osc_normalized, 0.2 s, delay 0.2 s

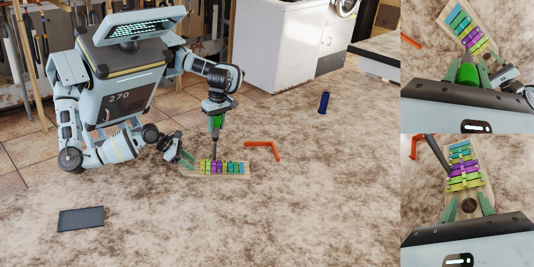R 527 40 27, 51 58 -63, 76 -66 0, 48. L 559 131 180, 0 0 -100, -12 -99 0, 38. Base. Camera 1486 -697 915, -66 54 -53, 62 79 3

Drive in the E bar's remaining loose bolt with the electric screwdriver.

[0.000, 0.000, 0.000, 0.000, 0.000, 0.000, 0.14, -0.002, 0.001, -0.004, 0.000, 0.000, 0.000, 0.50, 0.000, 0.000, 0.000]
